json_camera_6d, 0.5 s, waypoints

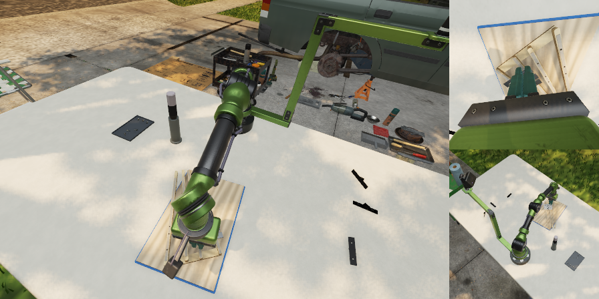R -65 230 503, -6 64 76, -98 -20 9, 6. Camera 562, 8 -72 -69
{"arm": {"position": [-0.065, 0.230, 0.503], "rotation": [-0.206, 0.740, -0.640, -0.977, -0.196, 0.087], "gripper": 0.006}}

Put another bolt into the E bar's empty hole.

{"arm": {"position": [-0.066, 0.229, 0.502], "rotation": [-0.206, 0.739, -0.641, -0.977, -0.196, 0.087], "gripper": 0.000}}
